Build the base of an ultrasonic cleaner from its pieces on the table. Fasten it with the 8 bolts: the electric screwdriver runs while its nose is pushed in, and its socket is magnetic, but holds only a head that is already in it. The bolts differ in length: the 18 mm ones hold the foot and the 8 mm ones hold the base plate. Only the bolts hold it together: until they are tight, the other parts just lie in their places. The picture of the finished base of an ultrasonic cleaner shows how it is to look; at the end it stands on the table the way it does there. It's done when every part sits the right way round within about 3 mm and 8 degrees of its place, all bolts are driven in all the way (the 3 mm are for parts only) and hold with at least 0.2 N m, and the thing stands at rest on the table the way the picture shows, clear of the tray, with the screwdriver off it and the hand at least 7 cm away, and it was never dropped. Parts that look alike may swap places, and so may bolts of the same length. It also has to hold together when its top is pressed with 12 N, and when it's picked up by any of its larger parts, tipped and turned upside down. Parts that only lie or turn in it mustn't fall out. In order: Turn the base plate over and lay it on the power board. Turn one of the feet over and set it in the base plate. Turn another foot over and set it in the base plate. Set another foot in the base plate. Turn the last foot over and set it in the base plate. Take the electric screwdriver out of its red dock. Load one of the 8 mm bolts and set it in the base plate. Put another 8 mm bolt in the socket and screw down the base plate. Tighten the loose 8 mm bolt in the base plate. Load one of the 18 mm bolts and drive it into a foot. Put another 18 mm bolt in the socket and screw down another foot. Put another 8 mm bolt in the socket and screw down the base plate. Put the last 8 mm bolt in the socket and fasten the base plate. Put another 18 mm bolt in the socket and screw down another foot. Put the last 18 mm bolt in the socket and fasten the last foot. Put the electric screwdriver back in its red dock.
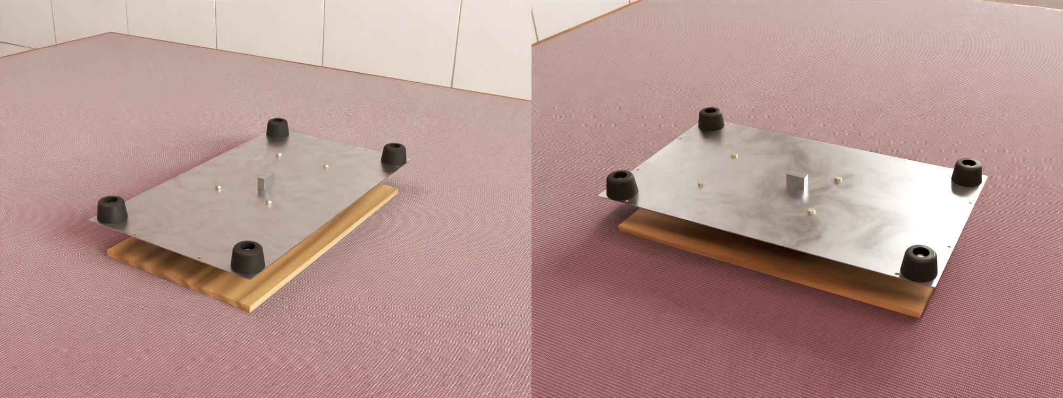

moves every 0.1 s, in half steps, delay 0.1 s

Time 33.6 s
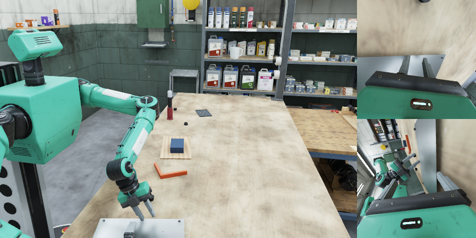C520 R465661417501524597500597476110e381605374 L471674460541591500591459499034e463598549

R498506504 L500506502
R498502504 L500504502
hold
L498500502
hold
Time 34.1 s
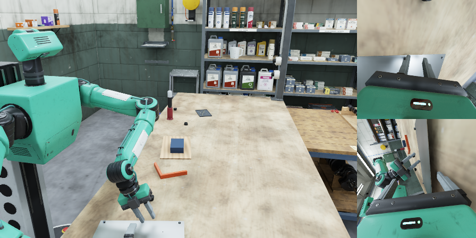C520 R464663418501524597500597476110e381606375 L471676460541591500591459499034e463599549

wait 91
R500498504
R499498510
R500498516
R500498522
R499498526
R499498528
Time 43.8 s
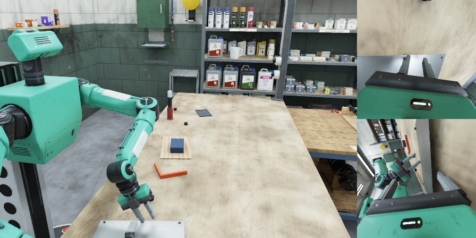C520 R465663421501524597500597476110e381606375 L471676460541591500591459499034e463600549

R499496528
R499496528e508496501
R499496526
R499496526
R500494520
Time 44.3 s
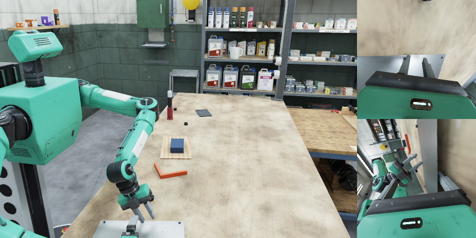C520 R465663428501524597500597476110e382605374 L471676460542591500591458499033e463600549

R500496516
hold
R499498506
hold
R498498502
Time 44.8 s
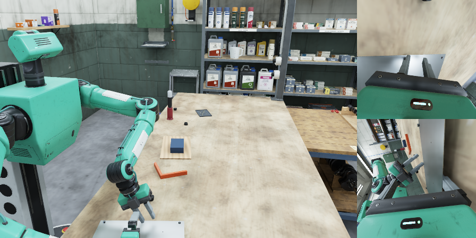C520 R465662431501524597500597476110e382605374 L471676460542591500591458499034e463600549

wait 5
L498498502
L498496502
L498492502
R498498502500500500482 L498488504
R498498502496500500500 L499478510
R498500502492500501462 L498470516
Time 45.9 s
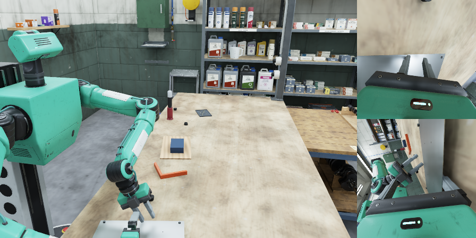C520 R465663431501524597500597476110e382605374 L471675460541591500591459499034e463599549

R498500502488500501500 L497464524
R498500502488500501460 L497466530
R500498502486500499461 L492468533
R498500502486500499462 L488466537
R498500502486500501500 L486470537
